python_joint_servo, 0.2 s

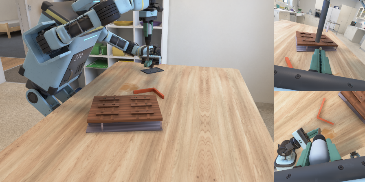R joints 146 3 -86 69 -68 103 -90, 505 30 1091, 0 0 -100, -34 -94 0, 36. L joints 78 41 -56 99 -42 50 -78, 494 41 909, -9 -99 -8, -100 9 0, 2. Torso joints 345. Base. Camera 779 -1251 1286, -24 89 -38, 97 25 -1
right.servo_j([2.549, 0.049, -1.499, 1.209, -1.192, 1.803, -1.574])
right.gripper.move(0.036)
left.servo_j([1.362, 0.717, -0.975, 1.723, -0.728, 0.870, -1.359])
left.gripper.move(0.002)
torso.move(0.345)
base.move(0.000, 0.000, 0.000)

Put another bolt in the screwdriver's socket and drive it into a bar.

right.servo_j([2.549, 0.054, -1.497, 1.225, -1.190, 1.801, -1.562])
right.gripper.move(0.001)
left.gripper.move(0.005)
